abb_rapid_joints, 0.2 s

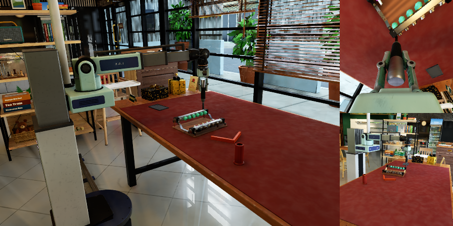R joints 12 92 126 126 1 -92 -74, 747 -148 209, 1 0 -100, -89 47 -1, 29. Torso joints 685. Base. Camera -264 -1492 593, 46 83 -31, 87 -50 -4
MoveAbsJ [12.2,91.7,126.2,126.1,0.6,-91.5,-74.4], vmax, fine, tool0;
g_MoveTo 29.3;
Set_torso [685.0];
Set_base [0.0,0.0,0.0];

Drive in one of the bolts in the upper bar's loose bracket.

MoveAbsJ [12.2,91.7,125.7,125.6,0.7,-91.3,-74.4], vmax, fine, tool0;
g_MoveTo 0.4;
Set_base [0.0,0.2,0.0];
